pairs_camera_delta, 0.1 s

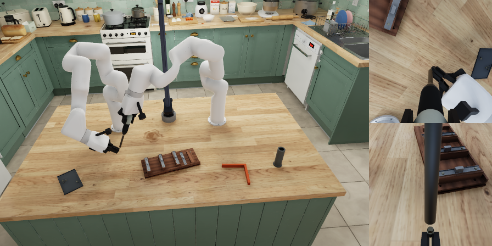R -384 143 1376, 80 45 39, 8 57 -82, 2. L -283 -20 1265, -33 79 52, -70 17 -69, 34. Camera 1028, -3 -80 -60

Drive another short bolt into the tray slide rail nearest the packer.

R: position x=+3 y=-4 z=-3 rotation rx=+0.1 ry=+0.0 rz=-0.1 grip=-2 | L: position x=+0 y=-1 z=-1 rotation rx=+0.0 ry=-0.1 rz=+0.1 grip=-34
